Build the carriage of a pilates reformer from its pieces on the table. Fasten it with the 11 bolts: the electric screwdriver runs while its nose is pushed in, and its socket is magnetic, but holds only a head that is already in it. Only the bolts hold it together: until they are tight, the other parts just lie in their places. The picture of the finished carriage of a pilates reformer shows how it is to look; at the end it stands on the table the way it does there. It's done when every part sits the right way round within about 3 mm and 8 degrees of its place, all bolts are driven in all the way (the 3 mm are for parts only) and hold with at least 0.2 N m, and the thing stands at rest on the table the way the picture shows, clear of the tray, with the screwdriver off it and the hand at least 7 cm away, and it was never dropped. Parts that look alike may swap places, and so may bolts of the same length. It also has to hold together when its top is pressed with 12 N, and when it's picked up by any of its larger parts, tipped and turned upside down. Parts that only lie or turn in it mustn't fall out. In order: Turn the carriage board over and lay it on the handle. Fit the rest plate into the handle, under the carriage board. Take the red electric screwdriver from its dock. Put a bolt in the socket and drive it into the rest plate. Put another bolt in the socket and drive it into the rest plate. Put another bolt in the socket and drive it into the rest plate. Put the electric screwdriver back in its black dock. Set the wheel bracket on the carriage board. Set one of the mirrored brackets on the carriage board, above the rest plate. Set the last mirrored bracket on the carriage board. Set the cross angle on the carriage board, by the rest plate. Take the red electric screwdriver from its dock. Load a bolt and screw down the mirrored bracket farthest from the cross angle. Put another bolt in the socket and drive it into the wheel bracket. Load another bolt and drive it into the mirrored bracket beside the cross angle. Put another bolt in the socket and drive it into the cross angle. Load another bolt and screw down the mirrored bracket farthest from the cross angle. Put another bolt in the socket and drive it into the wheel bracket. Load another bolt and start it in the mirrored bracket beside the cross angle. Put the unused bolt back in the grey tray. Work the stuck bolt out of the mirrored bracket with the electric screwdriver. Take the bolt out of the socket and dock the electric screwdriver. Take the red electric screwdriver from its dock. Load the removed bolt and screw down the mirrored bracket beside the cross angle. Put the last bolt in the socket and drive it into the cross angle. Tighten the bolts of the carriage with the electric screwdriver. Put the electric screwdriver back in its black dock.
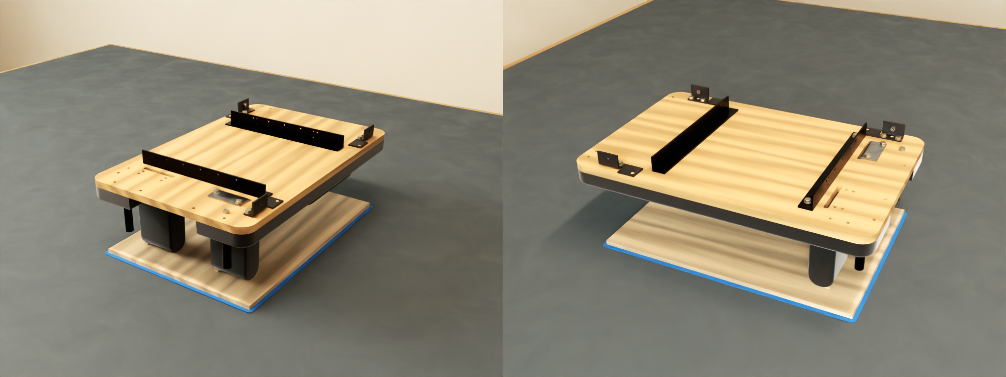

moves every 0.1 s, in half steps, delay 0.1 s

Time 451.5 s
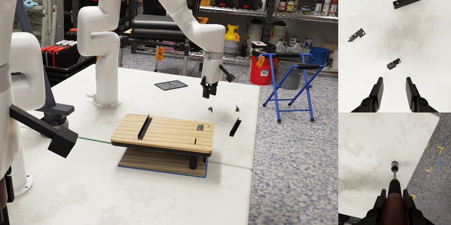C524 R446576340499600500508500400033e403513437 L549633606500600499438499421045e461517593

hold
hold
R502498501501498498500
hold
R498498499500500500500
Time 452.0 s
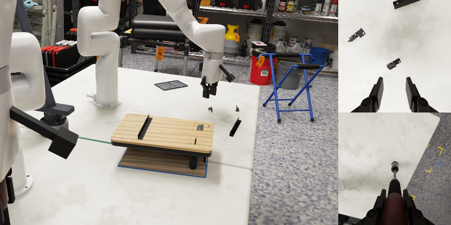C524 R446576340499600501509501400033e403513437 L549633606500600499438499421045e460517593

hold
R500498500
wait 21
R500500500
R498504499
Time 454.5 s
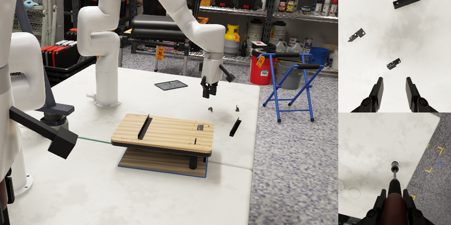C524 R446576340499600500508501400033e403513437 L549633606500600499438499421045e460517593

R498512499
R498520499
R500528500
R501536498
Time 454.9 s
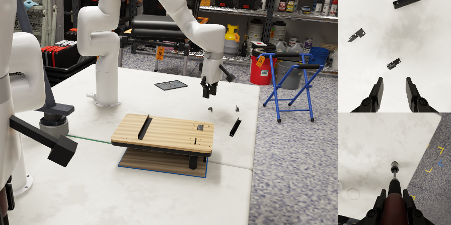C524 R446581340499600501508501400033e403513437 L549633606500600499438499421045e460517593

R501548498
R498560499
R498568499
R498572499
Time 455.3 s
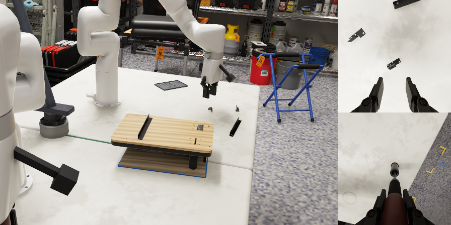C524 R446593339499600501508501400033e404513435 L549633606500600499438499421045e460517593

R499568502
R499554502
R502536501
R500524500
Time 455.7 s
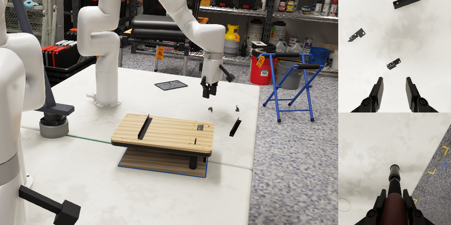C524 R446606339499600501508501400033e405514433 L549633606500600499438499421045e460517593

R500518500
R500508500
R498504499
R498502499
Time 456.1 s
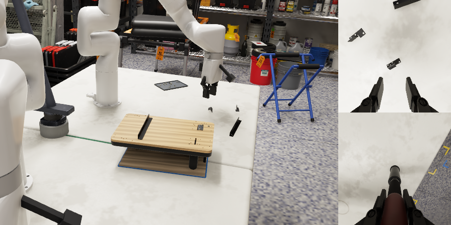C524 R446608340499600501509501400033e405514433 L549633606500600499438499421045e460517593

hold
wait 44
R498502499500500500528 L500500500501502498464
L499502497505512496500
L496504495509522492500
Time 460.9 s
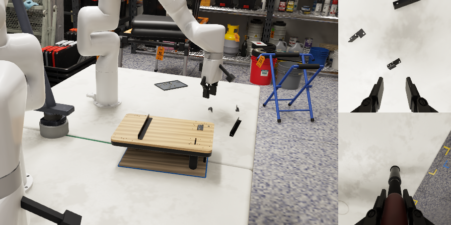C524 R446608339499600501508501400038e405514432 L549633606501600501435501424037e460517594

R500500500 L492506493512536486500
R502498501 L492508493516546479500
R502488501 L492510491518556473500
R501478503 L490510485517562470500
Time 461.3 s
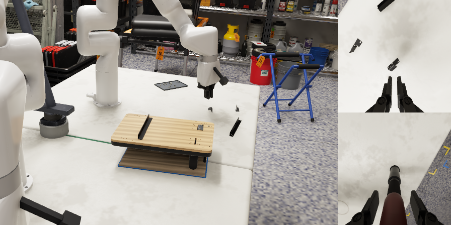C524 R446607340499600501508501400062e405514433 L547635604516598509416519449008e455514598

R502464501 L491510488513564466500
R502458501 L490512481508562466500
R500450500 L491514488505554471500
R498446496 L495512488503546474500
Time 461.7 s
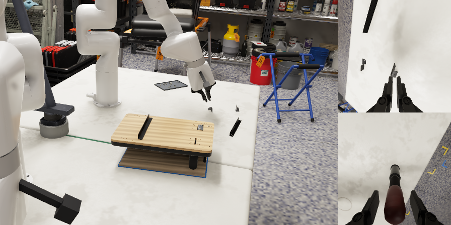C524 R446598340499600501509501400061e404514435 L546637601541591504409541491008e454513603

R498448496 L501514494500534479500
R498452499 L505520491497526485500
R500460500 L507520495496518491500
R501472498 L506518497498508496500
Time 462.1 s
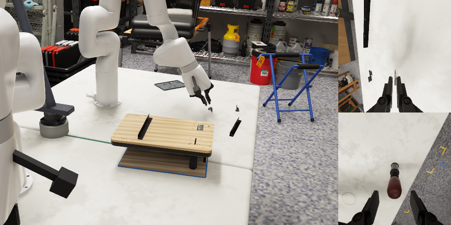C524 R446588339499600501509501400061e403513436 L546641599551586494415551509008e462516602

R500488500 L507510499
L502506501
hold
hold
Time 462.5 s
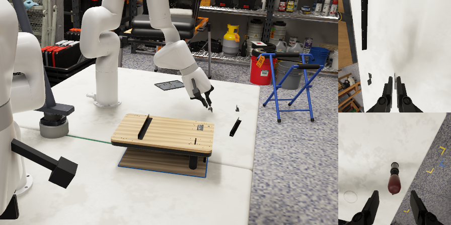C524 R446586339499600501509501400061e403513436 L547642599552585493415552510008e465517601

hold
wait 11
L502502501
L504506500
L507512499
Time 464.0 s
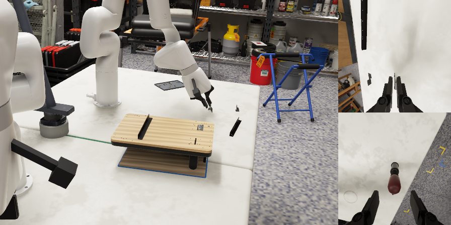C524 R446586339499600501509501400061e403513436 L547643599551585493415552510008e466518601

L512516500
L513520501
L511516497
L505512499
